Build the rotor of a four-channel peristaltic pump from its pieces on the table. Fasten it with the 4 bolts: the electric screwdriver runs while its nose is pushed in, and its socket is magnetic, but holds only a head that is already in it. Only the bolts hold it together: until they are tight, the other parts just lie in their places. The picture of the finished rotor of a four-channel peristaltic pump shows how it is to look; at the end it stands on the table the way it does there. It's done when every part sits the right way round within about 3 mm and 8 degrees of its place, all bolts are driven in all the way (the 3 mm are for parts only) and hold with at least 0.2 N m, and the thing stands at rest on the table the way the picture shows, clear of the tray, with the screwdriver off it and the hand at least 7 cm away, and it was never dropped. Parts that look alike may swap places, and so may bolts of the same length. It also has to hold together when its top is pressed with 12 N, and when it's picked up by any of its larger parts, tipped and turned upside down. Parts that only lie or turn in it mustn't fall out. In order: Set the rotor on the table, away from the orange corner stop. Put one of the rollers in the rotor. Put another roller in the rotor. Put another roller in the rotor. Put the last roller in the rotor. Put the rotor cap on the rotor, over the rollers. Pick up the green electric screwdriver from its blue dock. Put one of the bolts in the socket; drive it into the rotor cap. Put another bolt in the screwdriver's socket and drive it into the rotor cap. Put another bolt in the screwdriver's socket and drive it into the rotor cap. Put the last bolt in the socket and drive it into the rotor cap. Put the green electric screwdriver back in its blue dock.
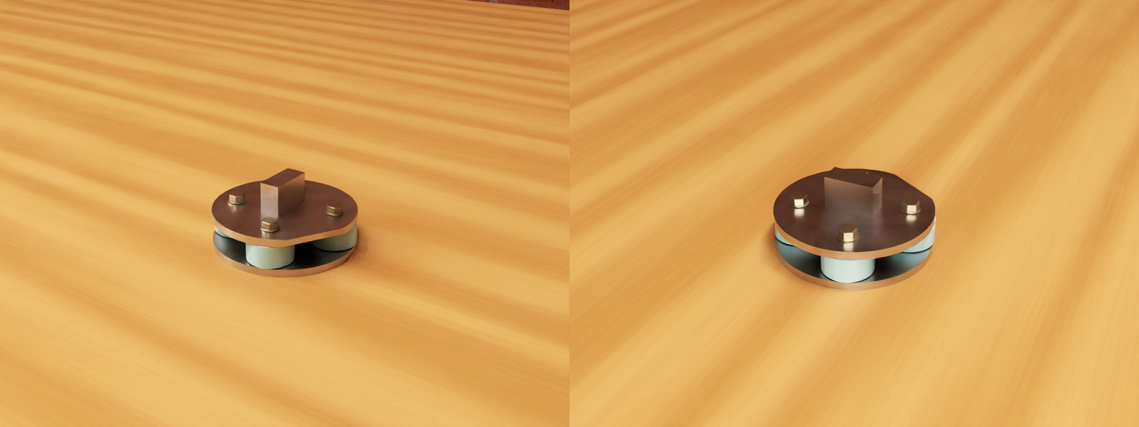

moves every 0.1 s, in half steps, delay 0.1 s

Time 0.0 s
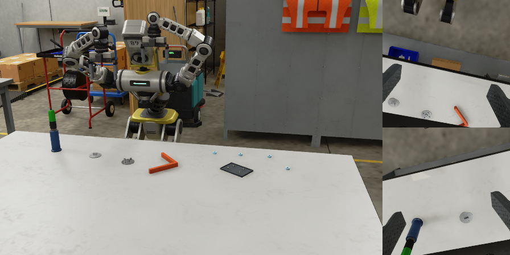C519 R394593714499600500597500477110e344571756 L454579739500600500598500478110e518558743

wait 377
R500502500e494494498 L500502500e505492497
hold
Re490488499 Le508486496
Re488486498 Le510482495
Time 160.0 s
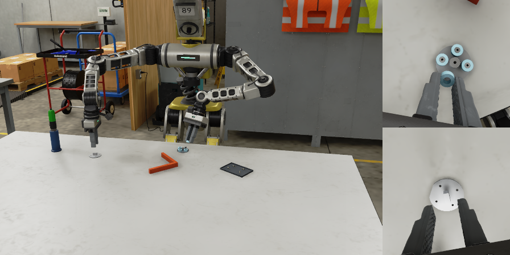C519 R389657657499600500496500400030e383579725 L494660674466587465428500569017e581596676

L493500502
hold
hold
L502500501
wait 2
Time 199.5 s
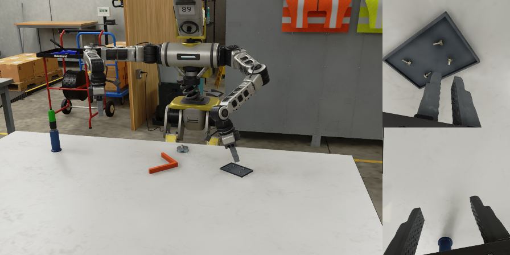C519 R391622673500600500528500404060e374567743 L546661621534594498505500600015e573581669

R408468504500456500500
R406468505499458502500
R406474503499464502500
R407480501500472500500e504488495
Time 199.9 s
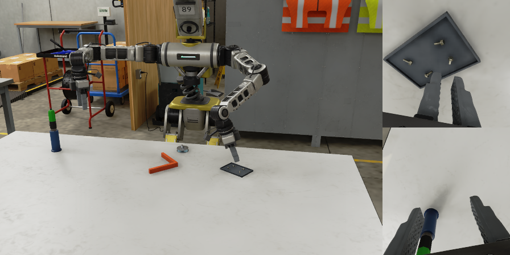C519 R371616674500600500556500417060e374566746 L546661621534594498505500600015e573581669

R406488503502482501500
R405492502501492503500
R408498504
R417502502499498502500
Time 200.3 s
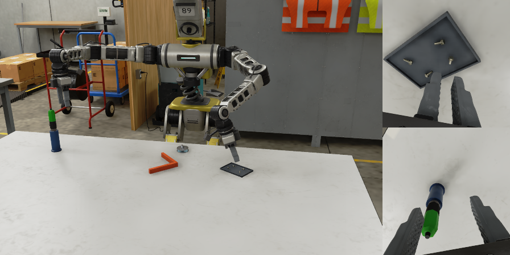C519 R350614675500600501562500422060e375564741 L546661621534594498505501600015e574582670

R436502502
R458500501
R479500499
R492502499
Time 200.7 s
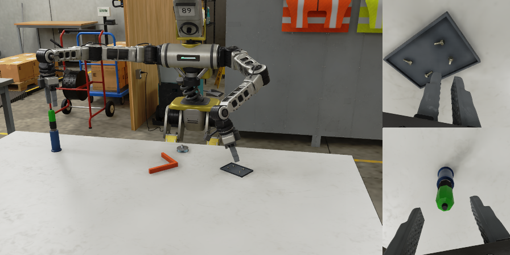C519 R340614675500600500563500422060e377564736 L546661621534594498505500600015e574582670

hold
hold
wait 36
R500500500500500500497
R500506500
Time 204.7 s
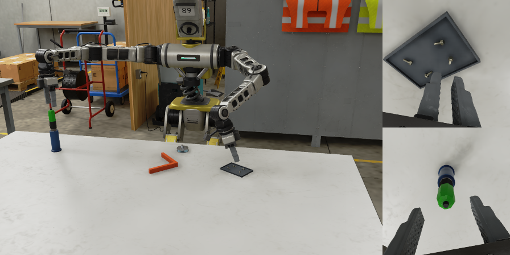C519 R340614675499600501563501422060e377565736 L546661621534594498505500600015e574582669

R500516500500500500493
R498530499
R498540499500500500495
R498552499
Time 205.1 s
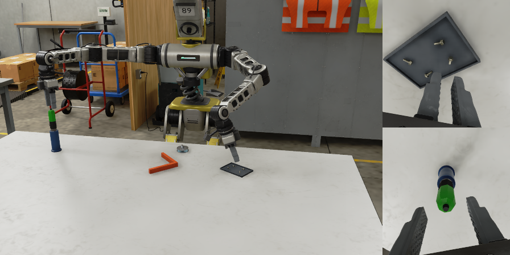C519 R340617675499600501563501422051e377566736 L546661621534594498505500600015e574582670

R498558499
R498558499
R500554500
R500544500
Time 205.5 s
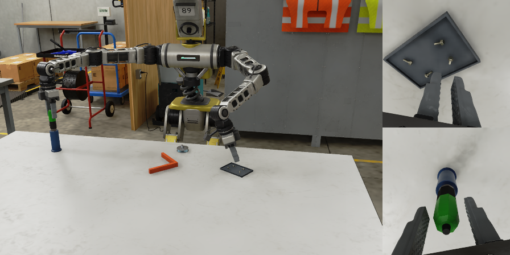C519 R339631675499600501563501422046e377572736 L546661621534594498505500600015e574582670

R500532500
R500520500
R500510500
hold
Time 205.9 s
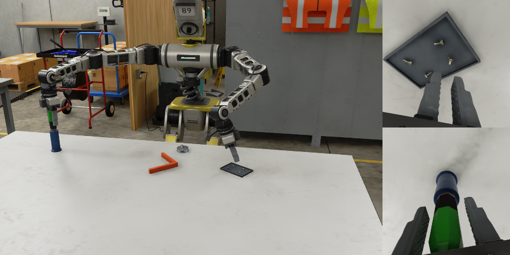C519 R340637675499600501563501422046e377574736 L546661621534594498505500600015e574582670

hold
R500500500
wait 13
R500500500500500500460
R500500500500500500460
R500500500500500500462
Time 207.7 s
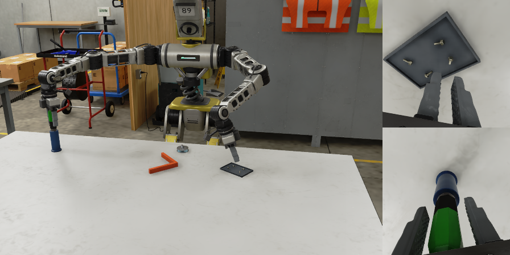C519 R340637675499600501563501422027e377574736 L546661621534594498505500600015e574582669

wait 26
R500498500
R500490500
R500474500
R500456500
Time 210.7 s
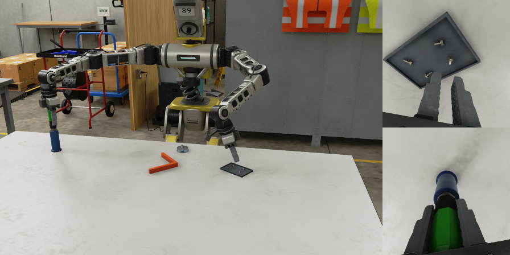C519 R339635675499600501563501422027e377573736 L546661621534594498505500600015e574582669

R500442500
R501434498
R503430499
R502432501
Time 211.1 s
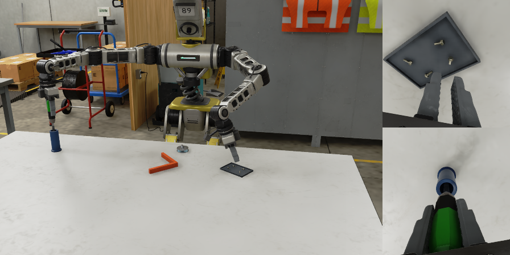C519 R340622675499600500563501422027e377568736 L546661621534594498505500600015e574582670

R504438501
R513448500
R529462501
R550476502e489486534
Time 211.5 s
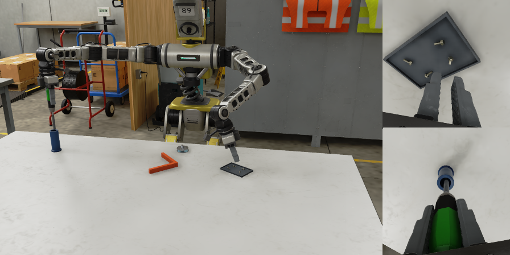C519 R343611675499600501563501422027e377564738 L546661621534594498505500600015e574582669

R571488502
R589496504
R597502505501502498500
R599502505
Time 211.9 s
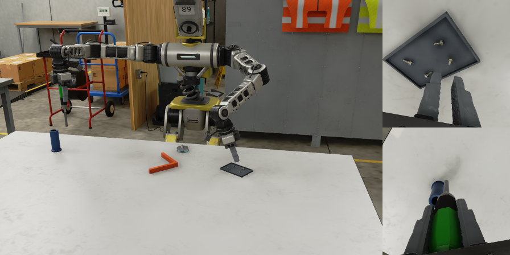C519 R361609675499600500563501422027e374563746 L546661621534594498505500600015e573582669

R599504505501502498500
R600504503501504498500
R600504503
R600504503500502500500e502492492
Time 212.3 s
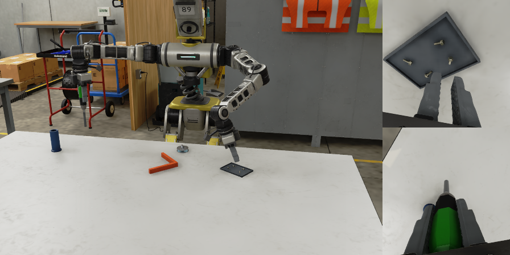C519 R379610676499600500561501421027e373564748 L546661621534594498505500600015e573582669

R599504505500502500500
R599502505501504498500
R598504503
R598504503500502500500
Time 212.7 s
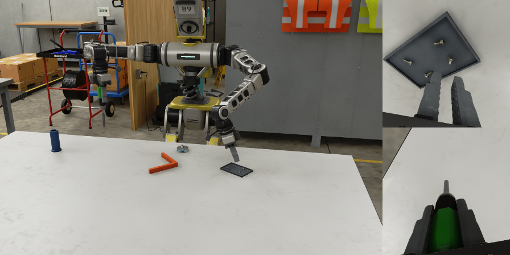C519 R403611677499600500559501419027e375563743 L546661621534594498505500600015e573581669

R600504503498502499500e516488463
R602504504499502497500
R599504505501502498500
R599504505500504500500
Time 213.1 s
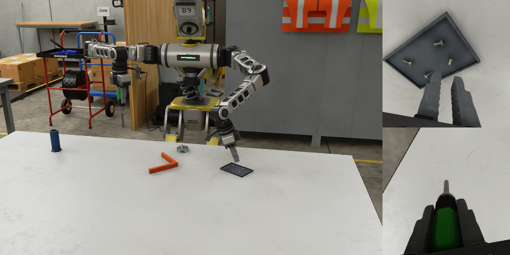C519 R425613678499600500558500418027e379561734 L546661621534594498505500600015e573582669

R597504505
R598504503501502498500e541484440
R598504503501502498500
R597502505500502500500
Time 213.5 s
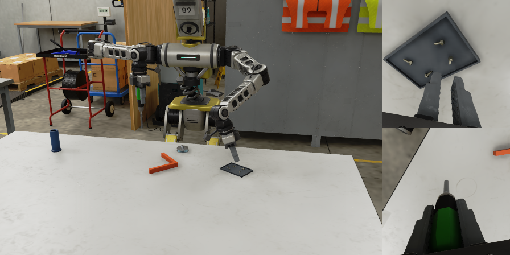C519 R444614679499600500556500417027e385559724 L546661621534594498505500600015e573582669

R599504507500502500500
R597504505500504500500
R598504503
R598504503501502498500e573490450
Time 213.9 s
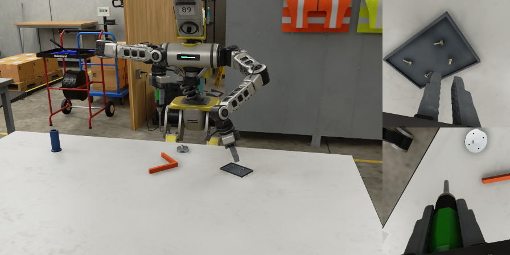C519 R468615680499600500554501416027e402557707 L546661621534594498505500600015e573582669

R594502503499502497500
R583502502498502499500
R566500503
R546502502
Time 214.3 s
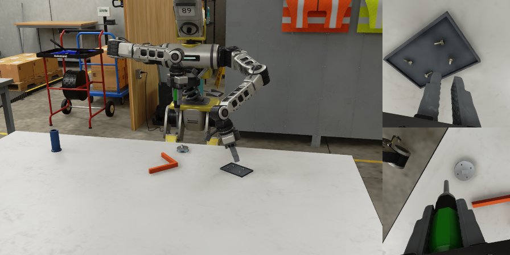C519 R485616680499600500553500415027e414555700 L546661621534594498505500600015e574582669

R527500500501502498500
hold
R500498500500500500500
hold
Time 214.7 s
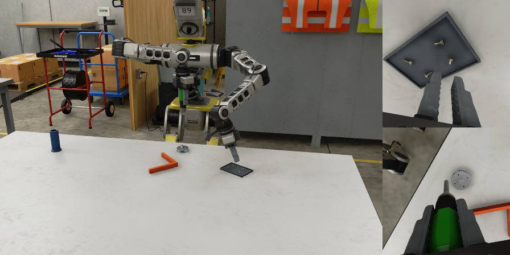C519 R490616680500600500553500415027e420555698 L546661621534594498505500600015e574582669

hold
R500500500
hold
hold
R500498500
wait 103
L500502500500500500503
L499504502500498500500
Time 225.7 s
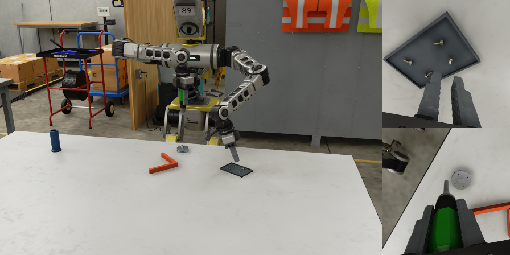C519 R490616680500600500553500415027e420555698 L546661621534594498505500600015e574582669

L499510502500494500492
L499516502500490500500
L499520502500490500500
L499520502500490500500
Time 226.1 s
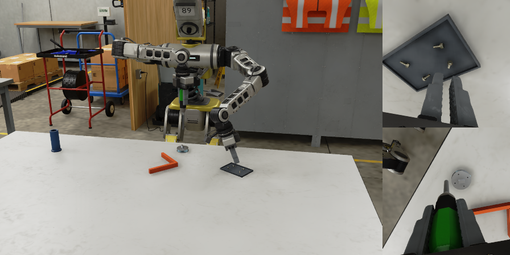C519 R490616680500600500553500415027e420555698 L546664621534594500499500600010e572584669

L499520502500492500500
L500516500
L500510500500498500503
L500506500
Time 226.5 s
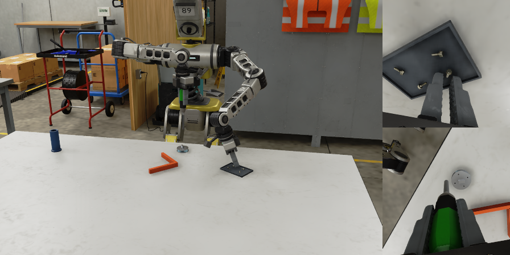C519 R490616680500600500553500415027e420555698 L546667621534594501496500600010e571586669

L500504500500500500496
hold
hold
hold
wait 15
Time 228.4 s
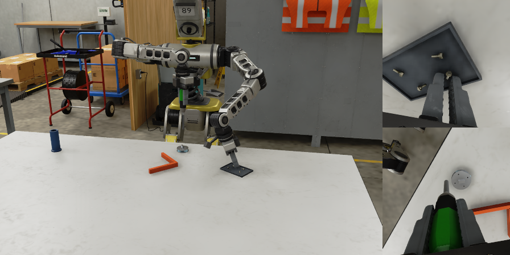C519 R490616680500600500553500415027e420555698 L545668621534594501495500600009e570586669

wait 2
L500502500500500500497
hold
L500502500500500500497
hold
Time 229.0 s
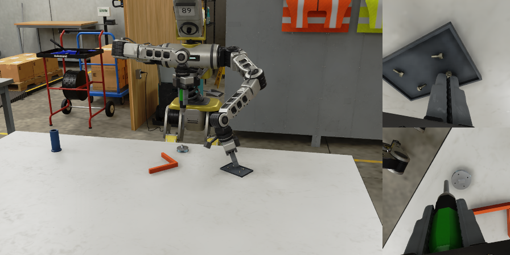C519 R490616680500600500553500415027e420555698 L545668621534594501495500600002e570586669

hold
L500502500500500500504
hold
hold
hold
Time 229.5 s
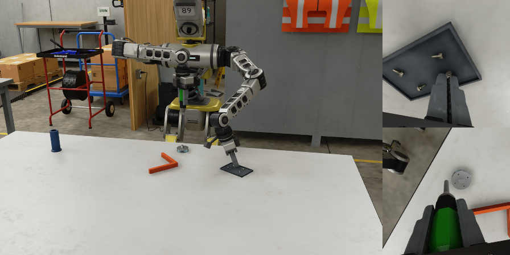C519 R490616680500600500553500415027e420555698 L545668621534594501495500600002e570586669

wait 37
L502498501
L502492501
L499484502499500502500
L494476506498500506500
L484472516500500513500
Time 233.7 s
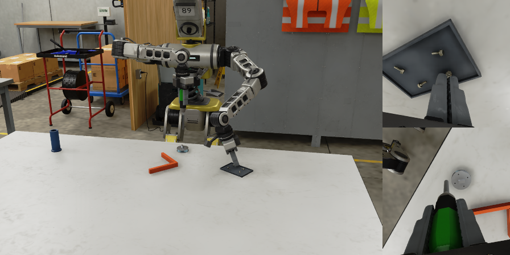C519 R490616680500600500553500415027e420555698 L545665622533594501495501600002e573585670

L469476530500500525500
L453484546500500540500e563484521
L442494563498500552500
L433498571498500558500
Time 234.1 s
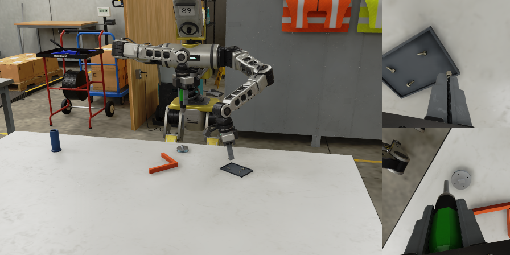C519 R490616680500600500553500415027e420555698 L537661629511599500496501600002e585582674

R497500495 L430498574499500561500
R493500489 L427496575500500563500
R487500481 L427496575498502565500
R481502475 L427494575498502565500
